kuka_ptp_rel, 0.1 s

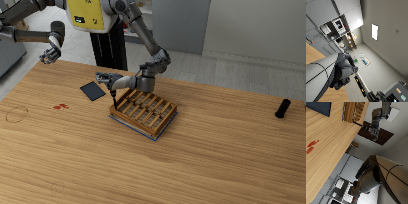R joints 74 42 -98 142 -16 -102 25, 541 -59 1022, 89 -39 -23, 41 91 3, 0, tips 18 39 122, 19 63 124, 7 47 80, -11 43 71. L joints 17 42 12 99 133 -64 28, 579 285 1058, -31 -93 18, -95 28 -14, 0, tips 25 -83 120, 25 -85 101, 5 -35 63, -12 -32 58. Torso joints 662. Base. Camera 1395 764 1816, -66 -18 -73, -25 97 -1

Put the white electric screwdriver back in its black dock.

R: GRIP(0.0)
L: PTP_REL {A1 0.23, A2 0.53, A3 0.28, A4 0.49, A5 0.15, A6 0.33, A7 0.87}
